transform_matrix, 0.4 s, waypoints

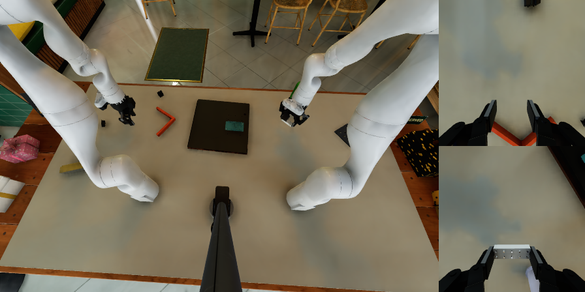R 418 -304 95, 0 0 -100, 67 74 0, 56. L 388 458 95, 0 0 -100, 99 16 0, 50. Camera -98 3 805, 45 2 -89, 5 -100 0
right matrix: -0.741 0.672 0.001 0.418 0.672 0.741 -0.001 -0.304 -0.001 0.000 -1.000 0.095; gripper: 0.056
left matrix: -0.160 0.987 0.005 0.388 0.987 0.160 -0.004 0.458 -0.004 0.004 -1.000 0.095; gripper: 0.050

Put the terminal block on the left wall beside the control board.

right matrix: -0.956 0.294 0.002 0.397 0.294 0.956 0.002 -0.140 -0.001 0.002 -1.000 0.088; gripper: 0.046
left matrix: -0.231 0.973 0.003 0.288 0.973 0.231 0.003 0.589 0.002 0.004 -1.000 0.094
